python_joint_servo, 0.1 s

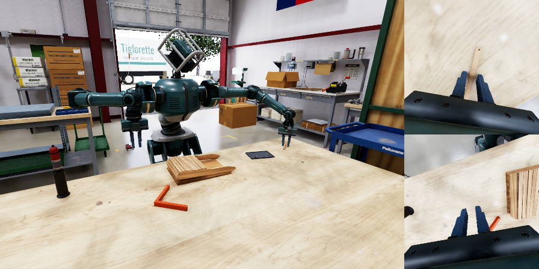R joints 114 84 -108 131 -85 92 51, 320 -330 172, 0 0 -100, 7 100 0, 18. L joints 107 85 -135 69 -78 65 -76, 345 644 16, 0 0 -100, -84 -55 0, 22. Torso joints 334. Base. Camera 1267 -503 512, -84 46 -30, 48 88 1
right.servo_j([1.984, 1.463, -1.886, 2.289, -1.477, 1.614, 0.890])
right.gripper.move(0.018)
left.servo_j([1.866, 1.487, -2.347, 1.211, -1.365, 1.131, -1.325])
left.gripper.move(0.022)
torso.move(0.334)
base.move(0.000, 0.000, 0.000)

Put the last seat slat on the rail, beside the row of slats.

right.servo_j([1.983, 1.463, -1.886, 2.289, -1.477, 1.612, 0.890])
left.servo_j([1.851, 1.480, -2.352, 1.207, -1.354, 1.114, -1.328])
